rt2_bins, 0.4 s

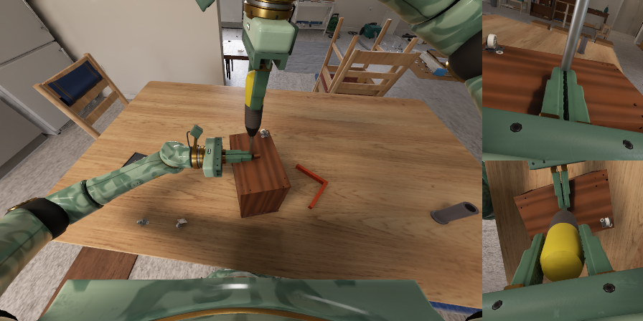R 442 -24 383, -2 9 -100, 99 13 -1, 37. L 440 -18 194, 5 -100 -3, -100 -5 0, 2. Base. Head 0 54. Camera 156 0 562, 59 0 -81, 0 -100 0

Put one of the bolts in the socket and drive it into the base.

0 128 128 130 128 128 128 255 128 128 128 127 128 128 246 128 128 128 128 128
